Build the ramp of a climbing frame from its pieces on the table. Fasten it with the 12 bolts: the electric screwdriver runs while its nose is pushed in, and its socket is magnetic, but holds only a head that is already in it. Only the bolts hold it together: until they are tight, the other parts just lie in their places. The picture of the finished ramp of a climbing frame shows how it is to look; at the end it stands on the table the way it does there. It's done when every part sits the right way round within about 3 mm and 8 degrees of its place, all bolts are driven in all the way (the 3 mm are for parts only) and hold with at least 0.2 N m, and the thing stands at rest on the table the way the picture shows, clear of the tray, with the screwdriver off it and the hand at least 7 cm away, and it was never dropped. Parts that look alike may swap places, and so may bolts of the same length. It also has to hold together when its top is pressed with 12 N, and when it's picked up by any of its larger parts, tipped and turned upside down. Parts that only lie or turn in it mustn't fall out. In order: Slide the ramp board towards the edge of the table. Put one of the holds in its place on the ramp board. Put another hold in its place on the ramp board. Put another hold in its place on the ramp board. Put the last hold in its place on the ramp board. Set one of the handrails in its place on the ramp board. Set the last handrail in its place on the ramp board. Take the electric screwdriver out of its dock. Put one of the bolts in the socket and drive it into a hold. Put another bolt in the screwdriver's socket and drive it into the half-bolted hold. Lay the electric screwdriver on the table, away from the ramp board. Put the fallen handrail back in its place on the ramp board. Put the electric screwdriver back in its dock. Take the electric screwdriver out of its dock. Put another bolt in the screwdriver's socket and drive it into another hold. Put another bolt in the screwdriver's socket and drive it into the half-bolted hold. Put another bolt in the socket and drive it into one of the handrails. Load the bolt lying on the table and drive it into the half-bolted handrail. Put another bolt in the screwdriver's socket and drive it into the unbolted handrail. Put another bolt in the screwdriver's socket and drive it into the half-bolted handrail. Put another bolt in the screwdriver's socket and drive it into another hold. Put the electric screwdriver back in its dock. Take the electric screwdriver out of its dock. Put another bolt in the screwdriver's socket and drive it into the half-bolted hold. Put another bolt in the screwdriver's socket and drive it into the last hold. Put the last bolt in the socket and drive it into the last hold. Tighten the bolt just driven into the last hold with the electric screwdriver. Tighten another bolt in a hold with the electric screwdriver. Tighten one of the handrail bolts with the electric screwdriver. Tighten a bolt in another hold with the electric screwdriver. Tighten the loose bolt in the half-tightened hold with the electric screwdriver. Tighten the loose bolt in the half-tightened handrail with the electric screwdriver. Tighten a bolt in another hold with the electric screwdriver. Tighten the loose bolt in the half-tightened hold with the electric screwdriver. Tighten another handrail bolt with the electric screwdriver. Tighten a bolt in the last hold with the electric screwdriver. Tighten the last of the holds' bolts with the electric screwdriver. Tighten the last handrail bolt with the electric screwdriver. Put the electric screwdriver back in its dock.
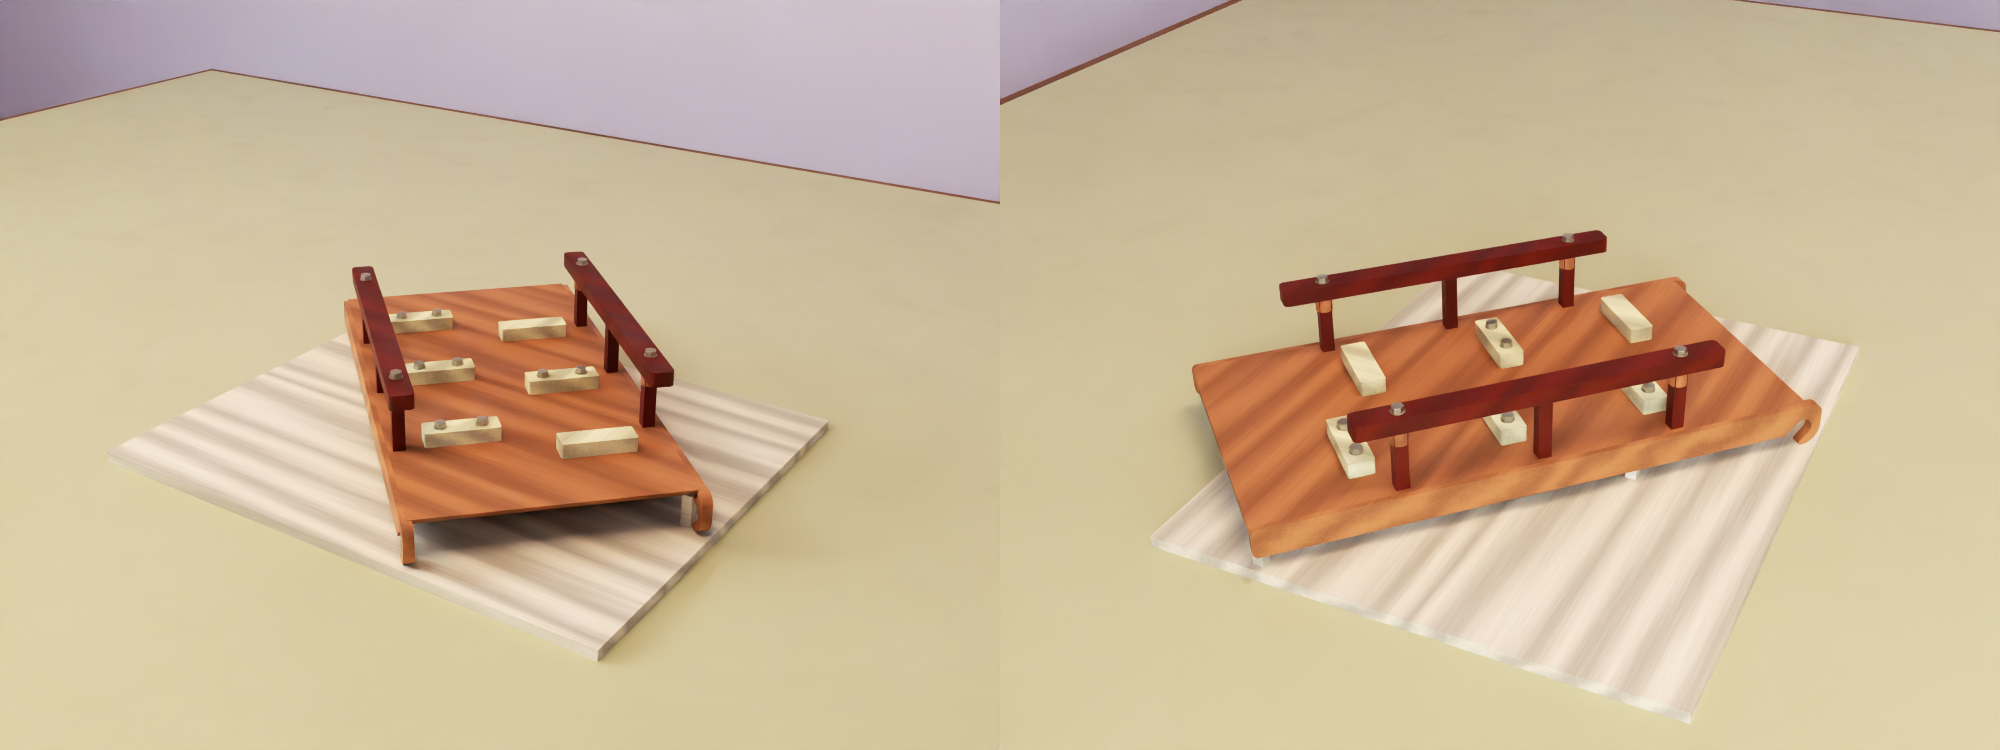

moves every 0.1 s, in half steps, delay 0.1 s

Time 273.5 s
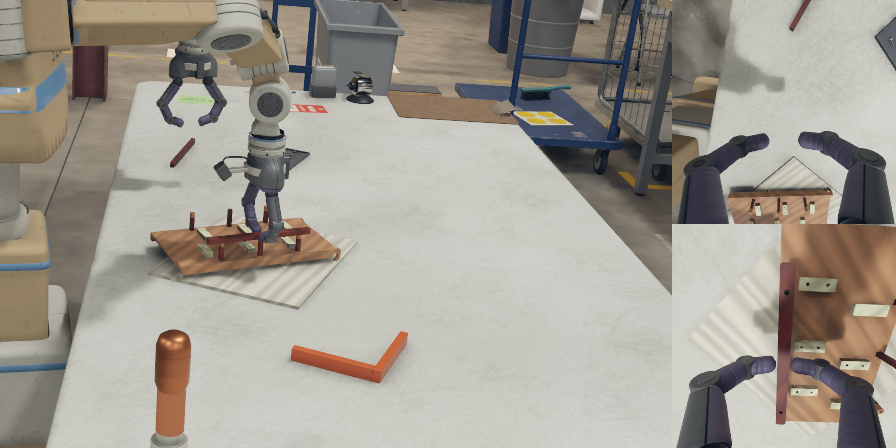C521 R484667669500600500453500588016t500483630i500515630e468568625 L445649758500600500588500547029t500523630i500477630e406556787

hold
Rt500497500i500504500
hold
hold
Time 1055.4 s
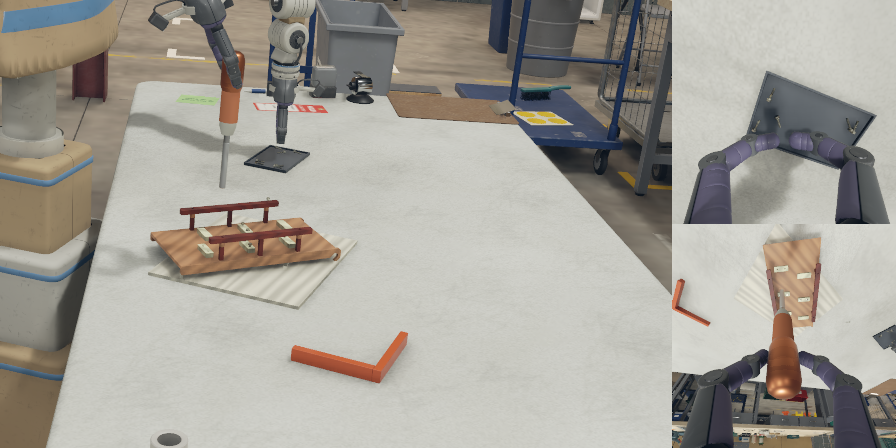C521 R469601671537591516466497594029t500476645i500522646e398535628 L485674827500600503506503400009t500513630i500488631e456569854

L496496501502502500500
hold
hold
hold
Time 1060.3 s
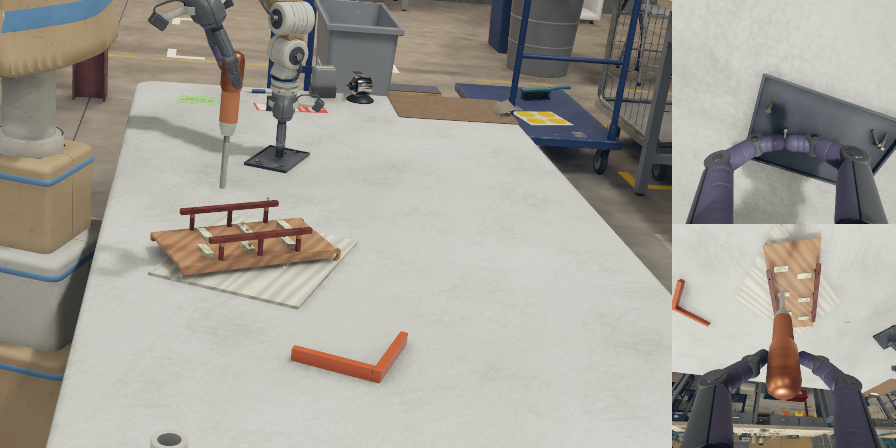C521 R468601671537591516466497594029t500476645i500522646e398535628 L486683828500600506503506400000t500508627i500494628e457574851

hold
L496504503
hold
hold
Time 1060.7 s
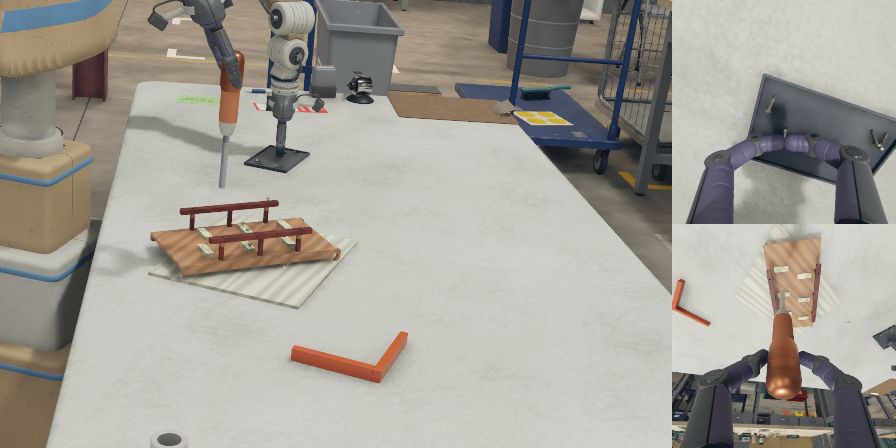C521 R468601671537591516466497594029t500476645i500522646e398535628 L486682828500600506503506400000t500508627i500493628e457574851

L496500503
L496496503
L496490503
L498486502
L498486500
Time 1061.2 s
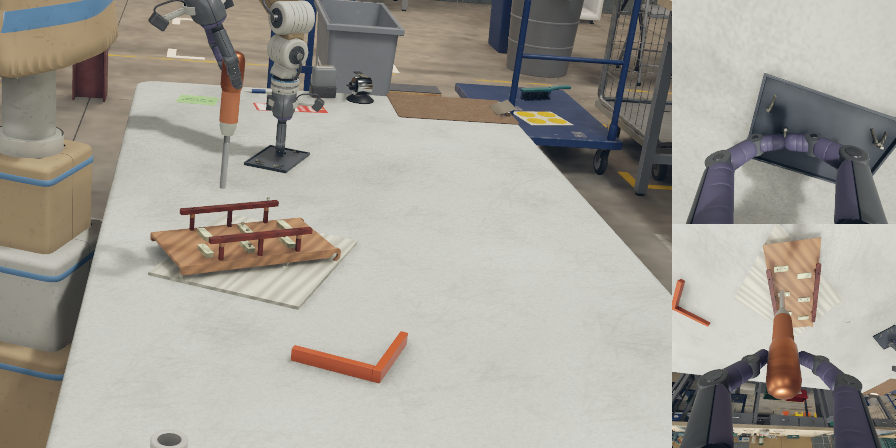C521 R469601671537591516466497594029t500476645i500522646e398535628 L486682828500600506503506400000t500508628i500494629e457573851

L498486498500498500500i500510493
L498476498500494500500
L499464494498486500500
L497462484496464499500
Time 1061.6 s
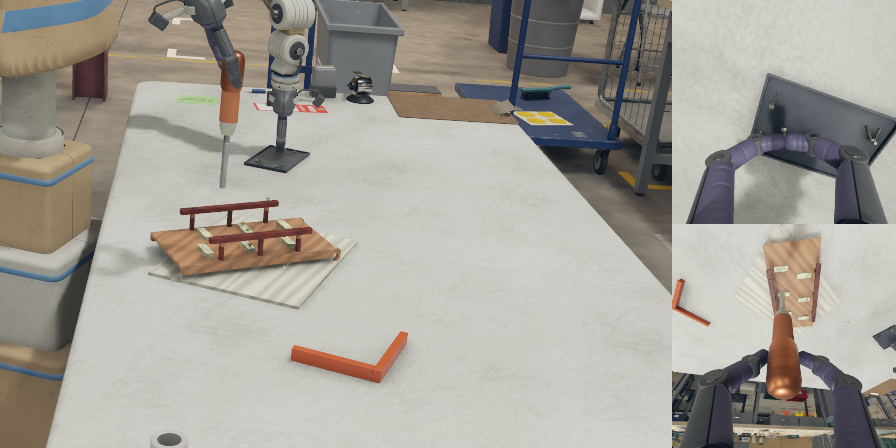C521 R469601671537591516466497594029t500476645i500522646e398535628 L486679828500600506505506400000t500508628i500494629e456572852

L495468472493440497500
L494480467493420497500
L495488460494410499500
L494490456496404501500
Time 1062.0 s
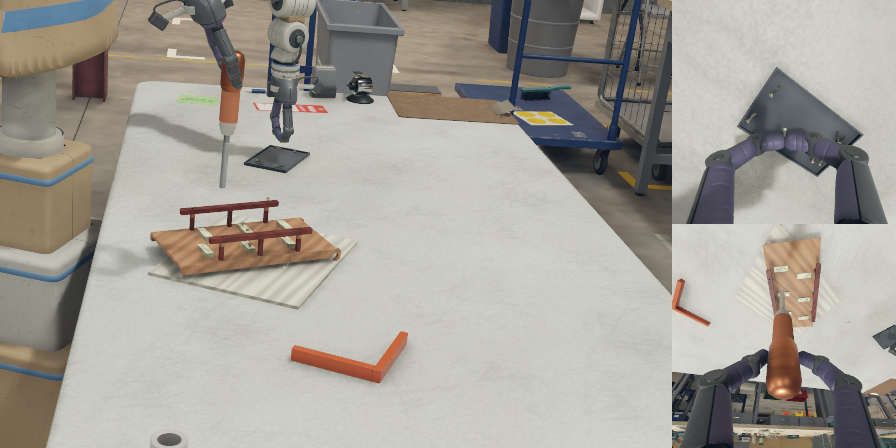C521 R468601671537591516466497594029t500476645i500522646e398535628 L486673824500600502541502409000t500508628i500494629e455570854

L494492456500404500500
L494492456500402500500
L494492456500402500500
L493492454500400500500
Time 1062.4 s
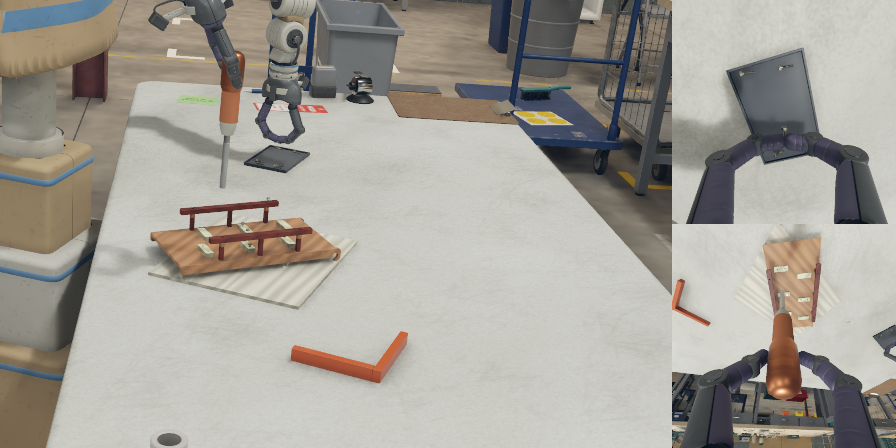C521 R469601671537591516466497594029t500476645i500522646e398535628 L485672815500600500589500455000t500508628i500494629e457573851

L495492454500402500500
R498496502 L496494456500404500500
R497496505502500500500 L496494456500400500500e514510465
R497500515506502497500 L494494456500402500500
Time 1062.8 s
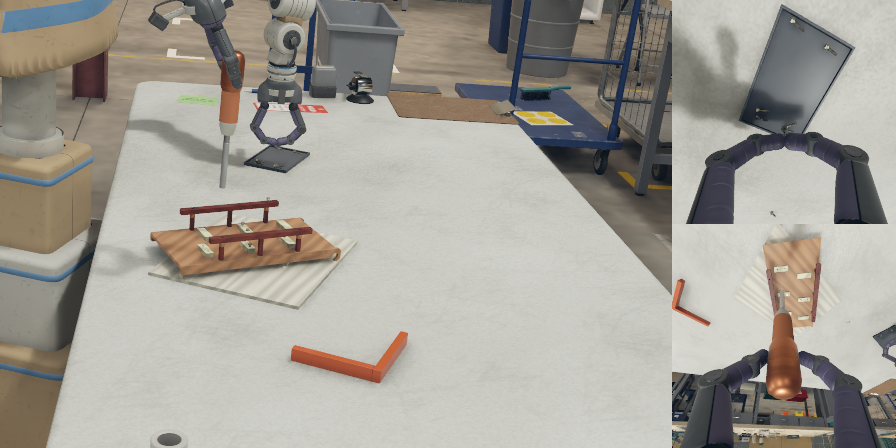C521 R468601671537591516466497594029t500476645i500522646e398535629 L485671807500600500599500515000t500508628i500494629e458577846

R497502527511504496500 L494492456500402500500e513506463
R498506543519506494500 L494494456500402500500e513504461
R500508553523506492500 L496494458500402502500e515498459
R499512561527508491500 L494496458501402504500e514498457
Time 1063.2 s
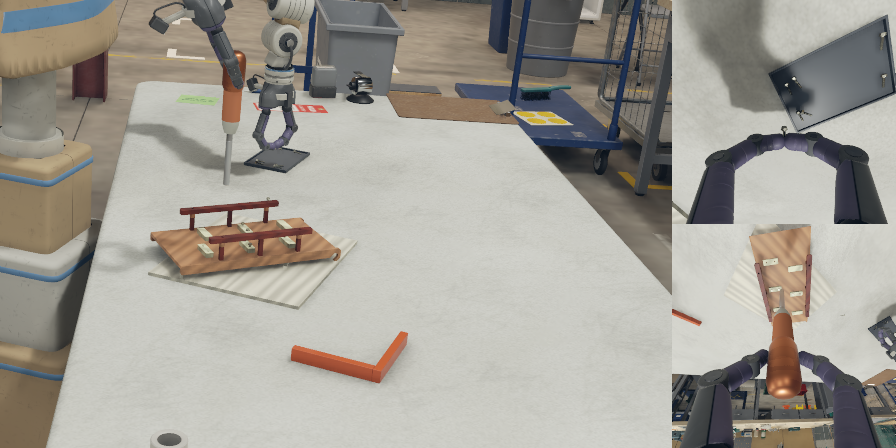C521 R469602677540589522468491594029t500476645i500522646e398537627 L484670797500600500559500581000t500508628i500494629e461578839

R498514565529508492500 L494496456499398506500e514496455
R499516567529508492500 L496496458499396515500
R497518570529508492500 L500494459496392523500e508500458
R497522570529508492500 L499496462489392530500
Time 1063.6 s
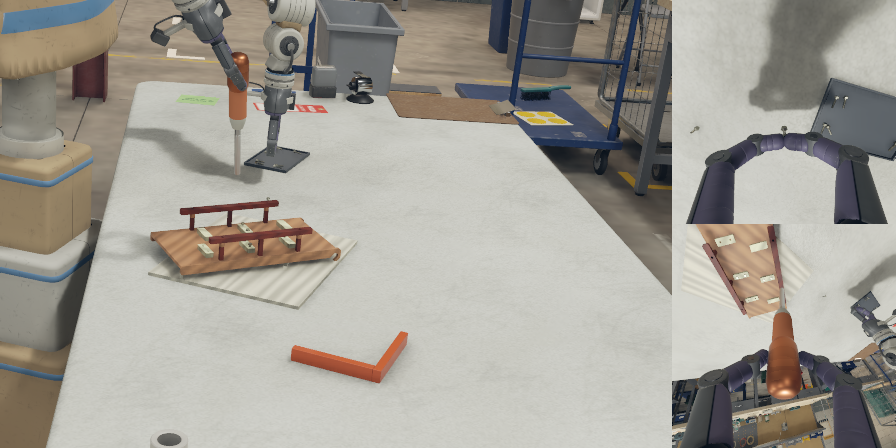C521 R470605690547581536473475593029t500476645i500522646e400545626 L483670788495600499492501600000t500508628i500494629e463578831

R499522569529508492500 L499496462484390534500
R499524569529508494500e517548505 L495498464476390537500e488532521
R500526573529508494500 L493498465470392536500
R500528573529508494500 L493498465465402531500
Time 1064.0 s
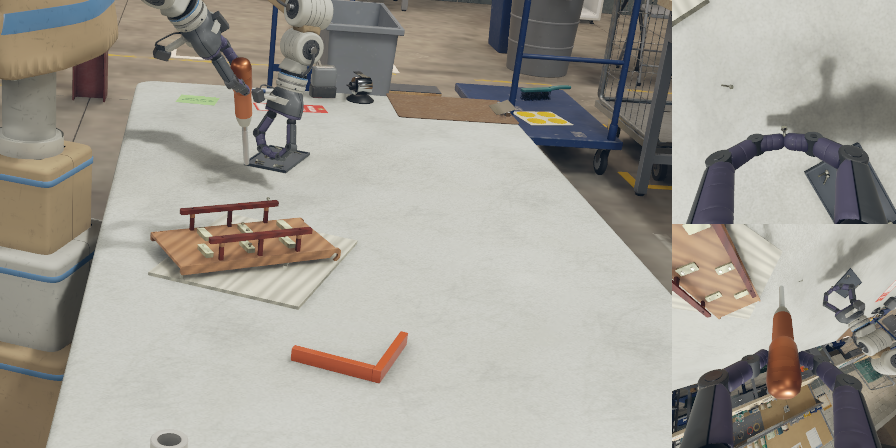C521 R470611704552570548477458588029t500476645i500522646e403554626 L482670779480596479425499566000t500508628i500494629e463582830

R500530573529506494500 L491498463462418527500
R502532567526506497500 L493496463460442526500
R504536562522504498500 L493498463460464524500
R504536552516502497500e520552529 L496498466463482519500
